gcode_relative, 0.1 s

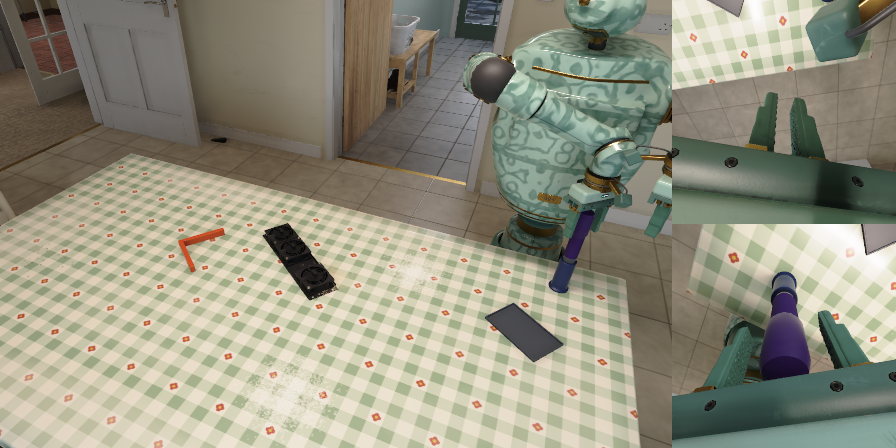R 333 74 187, 0 0 -100, 69 -73 0, 66. L 443 177 295, 0 0 -100, -93 37 0, 15. Base. Camera 1371 -90 821, -74 -34 -58, -42 91 1

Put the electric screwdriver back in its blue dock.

T1 G91 G1 X-0.3 Y-0.2 Z13.9
